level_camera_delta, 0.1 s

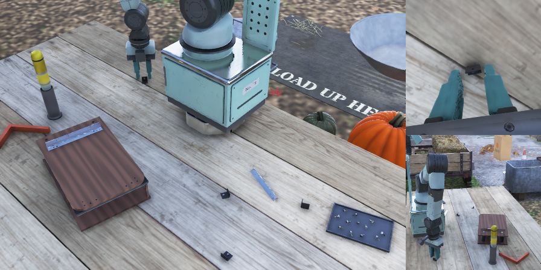R -219 837 1292, 0 100 0, 100 0 7, 30. Camera 871, -1 66 75, 100 1 0

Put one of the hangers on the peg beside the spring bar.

R501513500500498500500
